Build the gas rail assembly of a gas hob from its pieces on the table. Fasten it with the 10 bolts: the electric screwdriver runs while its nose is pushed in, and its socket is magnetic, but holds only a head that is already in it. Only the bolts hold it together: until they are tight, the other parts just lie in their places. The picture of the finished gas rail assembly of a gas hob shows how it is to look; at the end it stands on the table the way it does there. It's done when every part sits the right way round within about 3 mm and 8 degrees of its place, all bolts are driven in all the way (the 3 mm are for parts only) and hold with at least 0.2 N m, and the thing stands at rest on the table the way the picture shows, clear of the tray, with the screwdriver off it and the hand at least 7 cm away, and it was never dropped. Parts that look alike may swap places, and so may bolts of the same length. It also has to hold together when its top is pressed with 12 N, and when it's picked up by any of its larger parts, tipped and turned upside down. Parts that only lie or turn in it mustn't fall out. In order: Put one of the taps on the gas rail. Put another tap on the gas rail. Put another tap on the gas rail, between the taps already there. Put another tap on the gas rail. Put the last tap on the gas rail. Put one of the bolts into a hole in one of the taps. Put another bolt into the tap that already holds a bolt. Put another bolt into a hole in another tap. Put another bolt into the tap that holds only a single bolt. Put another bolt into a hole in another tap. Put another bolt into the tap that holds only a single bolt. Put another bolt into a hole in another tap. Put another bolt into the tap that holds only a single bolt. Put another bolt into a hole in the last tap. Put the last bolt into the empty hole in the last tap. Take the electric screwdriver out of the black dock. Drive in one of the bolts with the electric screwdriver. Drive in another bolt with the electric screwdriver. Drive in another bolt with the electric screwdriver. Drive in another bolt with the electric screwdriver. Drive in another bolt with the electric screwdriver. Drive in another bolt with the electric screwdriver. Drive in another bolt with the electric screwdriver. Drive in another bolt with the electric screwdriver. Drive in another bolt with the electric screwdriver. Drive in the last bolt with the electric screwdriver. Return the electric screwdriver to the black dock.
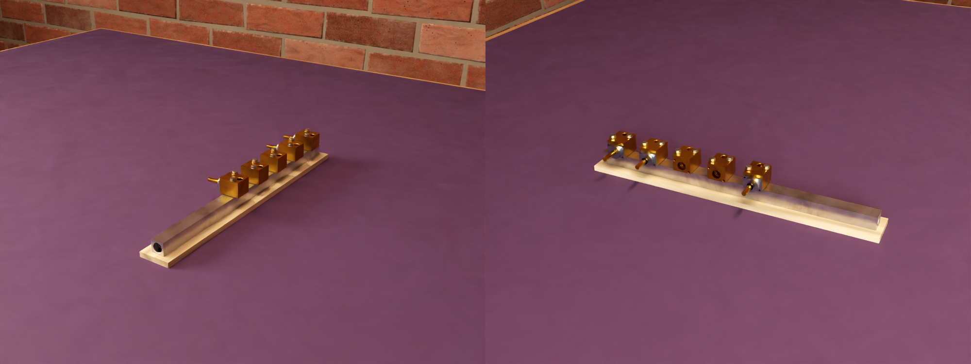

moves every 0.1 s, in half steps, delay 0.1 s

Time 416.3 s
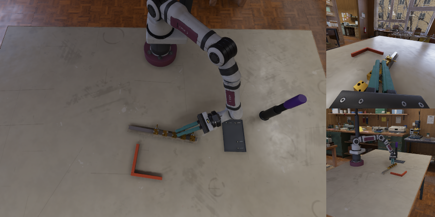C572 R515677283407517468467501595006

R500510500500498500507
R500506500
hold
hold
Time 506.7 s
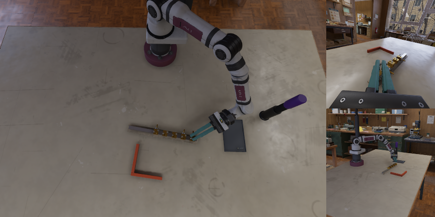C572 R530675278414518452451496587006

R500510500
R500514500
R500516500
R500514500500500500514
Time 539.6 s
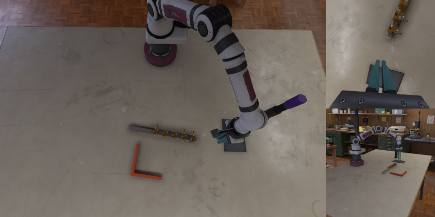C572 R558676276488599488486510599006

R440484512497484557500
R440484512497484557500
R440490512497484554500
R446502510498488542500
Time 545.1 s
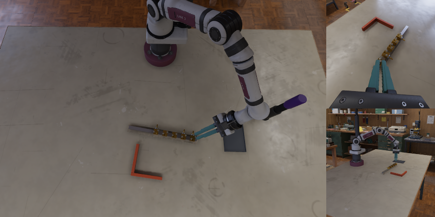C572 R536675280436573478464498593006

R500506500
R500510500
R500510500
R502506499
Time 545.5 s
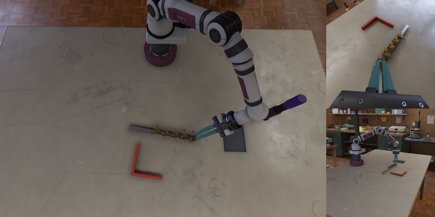C572 R536677280436573478465497593006

hold
hold
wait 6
R499504498
R499512498
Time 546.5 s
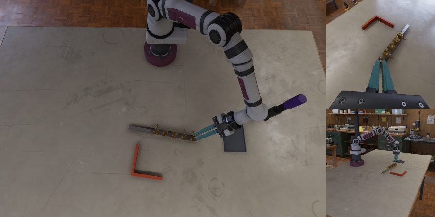C572 R536678280436573478464498593006

R500516500
R500518500
R500514500500500500515
R500506500500500500507
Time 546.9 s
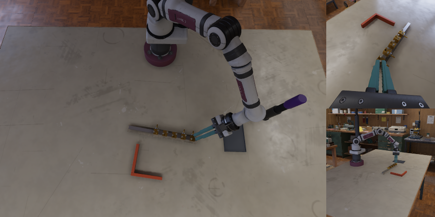C572 R536681280436573478465497593006

hold
hold
hold
hold
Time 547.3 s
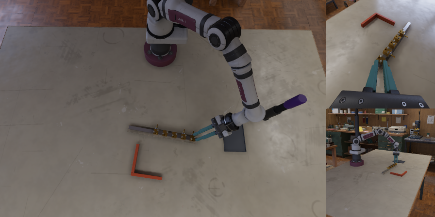C572 R536681280436573478465497593013

hold
hold
hold
hold
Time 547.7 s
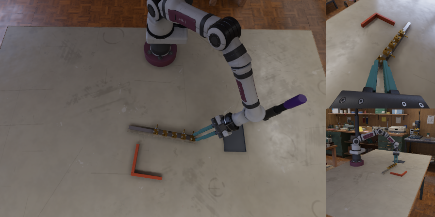C572 R536681280436573478465497593013

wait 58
R500498500
R500492500
R504476502500498500500
R512456508500496500500
R533452522497484503500
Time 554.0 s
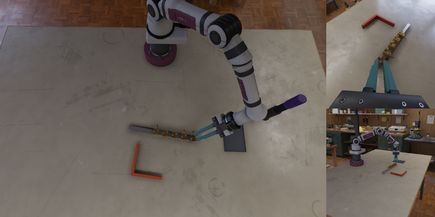C572 R536678280436573477463498593013

R556460537493466503500
R570472546491454502500
R575482552491450502537
R577488554490448503500
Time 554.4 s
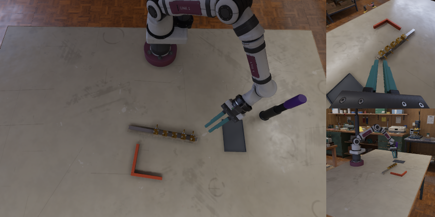C572 R549670288444571457440502580013

R578492552490448503500
R577494551491448502500
R577494551493448503500
R579494550493448503500
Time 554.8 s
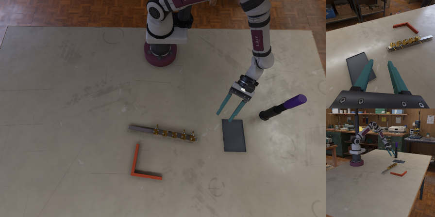C572 R565668299464565433414505551049

R579494550491448502500
R579494550490446500500
R577494548490446503500
R579492547490446503500
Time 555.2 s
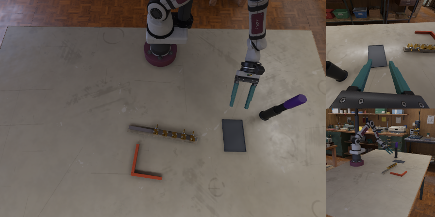C572 R582666309492559420401505514050

R580492546491446502500
R584494540491446502500
R586494531491446502500
R588494511491452502500
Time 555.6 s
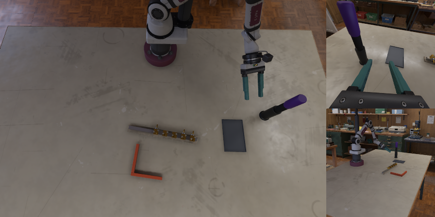C572 R600665318523553419403502474050

R586494489493460501500
R570496472494472499500
R545498464
R525498467
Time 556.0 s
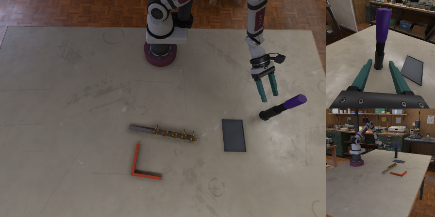C572 R616664315542550424412499452050

R514498479
hold
R502500496
hold
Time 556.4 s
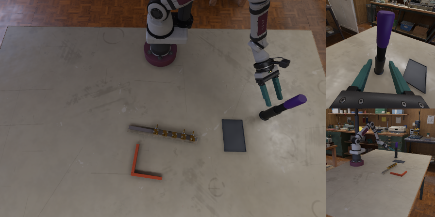C572 R618664312542550424413500451050

hold
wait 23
R502500496
R510500484
R517500471
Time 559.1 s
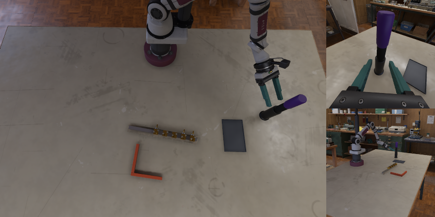C572 R618664311542550424413500451050

R520500464
R521500462
R519498467
R514500473
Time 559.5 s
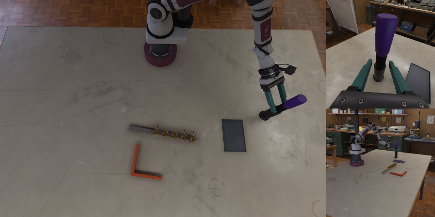C572 R623664304542550424413500451050

R510500484
R505500491
R503500495
hold
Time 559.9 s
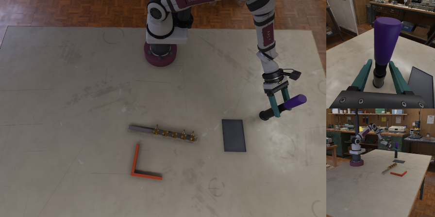C572 R625664300542550424413500451050

R500500500
R500498500500500500460
R500498500500500500460
R500500500500500500460
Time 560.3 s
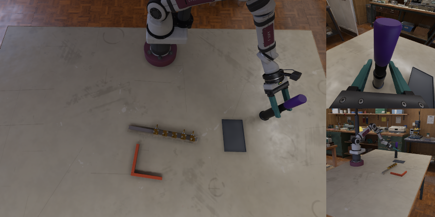C572 R625664300542550424413500451046

R500502500500500500461
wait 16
R500500500
R500498500
R500492500
R500472500
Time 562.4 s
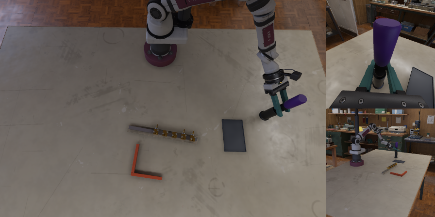C572 R625664300542550424413500451029

R500448500
R500426500
R500410500
R493406498
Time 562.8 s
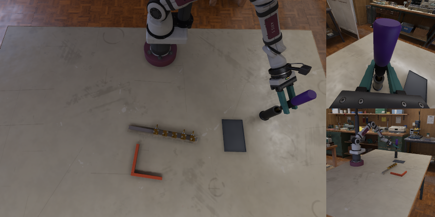C572 R625651300542550424413500451029

R485412494500504500500
R456438484500514500500
R425468473500524500500
R407490467498532501500
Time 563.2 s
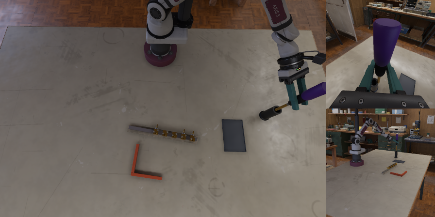C572 R618636297538550422410500457029

R401500467498538501500
R400506468500540500500
R398508469500540500500
R398508469500540503500
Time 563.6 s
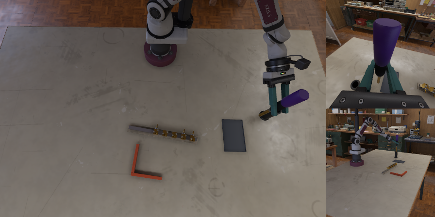C572 R597636291516550415402501481029

R399508471500542503500
R399508471500542500500
R399508471500540500500
R401506472500540500500
